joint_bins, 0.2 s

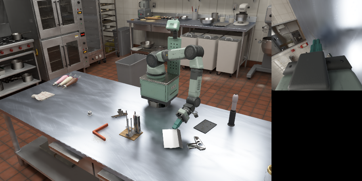R joints -80 66 -16 107 94 -42 80, 354 329 71, 82 -18 -55, -53 13 -84, 0. Camera 1507 891 947, -72 -54 -43, -59 81 -4

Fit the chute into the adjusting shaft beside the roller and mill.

130 115 124 141 102 144 144 0
